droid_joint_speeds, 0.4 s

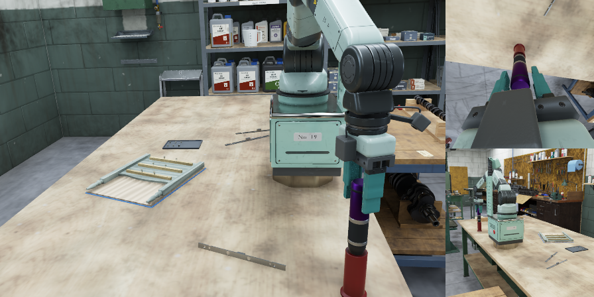R joints -85 53 19 74 -18 57 87, -64 562 962, 0 0 -100, 35 -94 0, 49. Camera 81 1213 1284, 13 -93 -33, -99 -12 -5

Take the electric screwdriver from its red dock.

[-0.01, 0.06, -0.02, 0.02, -0.01, -0.09, 0.01, 0.37]
